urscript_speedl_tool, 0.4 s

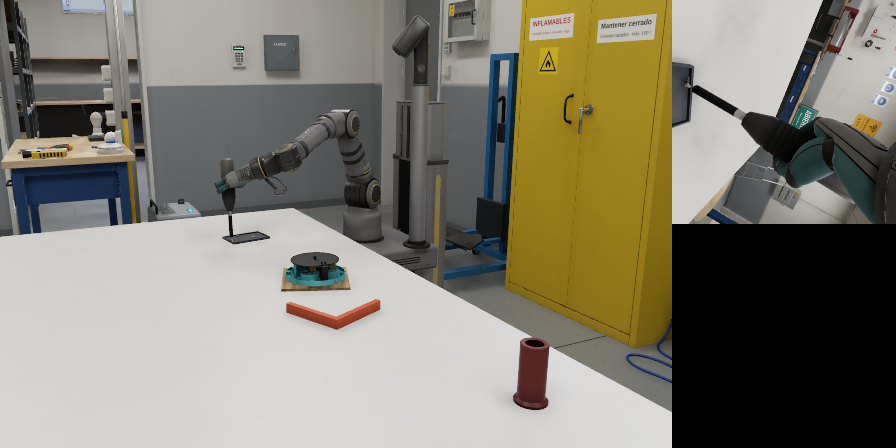R -325 305 1687, -66 45 59, -68 -4 -73, 0, tips 14 37 100, 17 43 102, 4 34 100. Base. Camera 448, 0 23 97, 100 1 0

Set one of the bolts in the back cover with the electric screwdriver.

speedl(in_tool([0.009, -0.068, 0.114, 0.05, 0.87, 0.47]), a=5)
rq_move(255)
set_thumb([0.002, 0.003, 0.000])
set_index([0.000, 0.000, 0.000])
set_middle([0.000, 0.000, 0.000])
set_base([0.000, 0.000, 0.000])
